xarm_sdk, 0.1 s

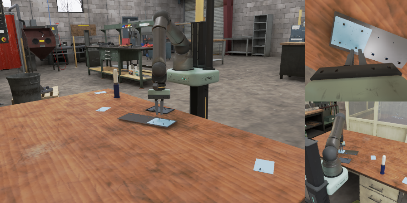R 538 345 806, 9 8 -99, 70 -71 1, 13. Base. Camera 1322 1353 1209, -57 -78 -26, -80 60 -3
arm.set_servo_cartesian([538.2, 345.1, 806.0, 179.5, -6.8, 44.8])
arm.set_gripper_position(98)
base.move(0.0, 0.0, 0.0)

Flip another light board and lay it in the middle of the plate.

arm.set_servo_cartesian([537.8, 343.1, 812.0, 179.9, -6.5, 44.7])
arm.set_gripper_position(407)
